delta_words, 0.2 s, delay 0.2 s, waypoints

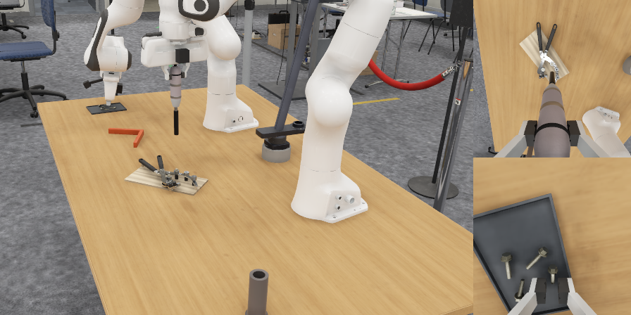R -520 737 2202, -13 99 -3, -23 0 97, 13. L -160 419 1519, 0 100 0, 83 0 56, 32. Camera 1522, 1 41 91, 100 -4 0

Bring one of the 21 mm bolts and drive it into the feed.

R down 4 tipaway 0 L right 0 ccw 1 close 32
